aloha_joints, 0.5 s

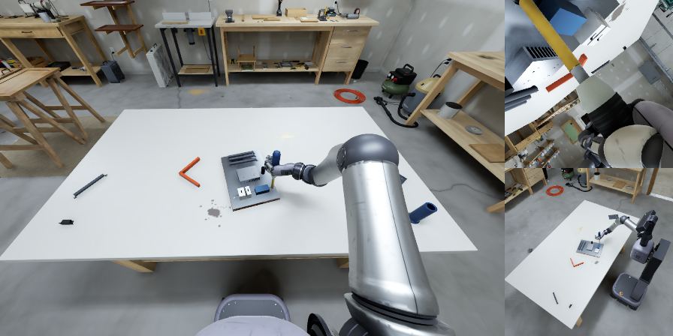R joints 111 8 -4 85 -75 72 -69, 614 -78 915, 92 39 -9, -40 90 -18, 0, tips 14 56 98, 17 60 104, 4 32 101, -11 45 101. Torso joints 765. Base. Head 0 50. Camera 129 -2 1434, 65 0 -76, 0 -100 0
[1.941, 0.143, -0.075, 1.475, -1.314, 1.262, -1.205, 0.00, 0.014, 0.056, 0.098, 0.017, 0.060, 0.104, 0.004, 0.032, 0.101, -0.011, 0.045, 0.101, 0.765, 0.000, 0.000, 0.000, -0.001, 0.866]

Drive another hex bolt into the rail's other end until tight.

[1.939, 0.142, -0.075, 1.477, -1.313, 1.260, -1.205, 0.00, 0.016, 0.069, 0.090, 0.017, 0.052, 0.103, 0.004, 0.028, 0.099, -0.010, 0.044, 0.101, 0.765, 0.000, 0.000, 0.000, 0.000, 0.866]
